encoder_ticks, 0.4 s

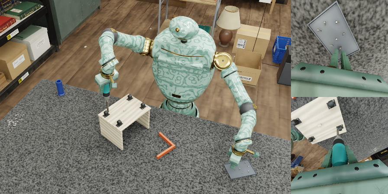R joints 142 29 -123 68 -113 134 -82, 566 -300 1105, -13 -22 -97, 86 -51 0, 37. L joints 56 42 -26 74 98 -131 -46, 570 422 791, 0 -1 -100, 98 -20 0, 10. Torso joints 228. Base. Camera 1602 268 2087, -71 -24 -66, -33 94 2
3667,2381,645,2816,766,3578,1117,37,2690,2522,1755,2891,3158,553,1523,10,228,0,0,2048

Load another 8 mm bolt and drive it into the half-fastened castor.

3668,2380,645,2816,767,3578,1117,0,2679,2514,1764,2887,3131,566,1508,10,228,0,0,2048
